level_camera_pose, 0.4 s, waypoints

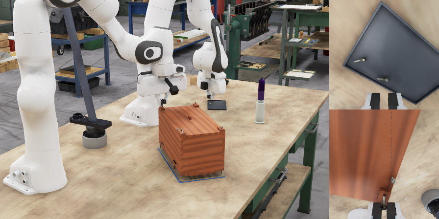R -13 549 1754, 0 100 0, -88 0 -48, 6. L 230 711 2345, -1 100 -1, 52 -1 -85, 10. Camera 757, 0 32 95, 100 1 0
R497637689500600500412500452006 L557678836499600499552499415010

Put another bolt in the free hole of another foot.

R497637689500600500413500451000 L558679837499600499552500415010
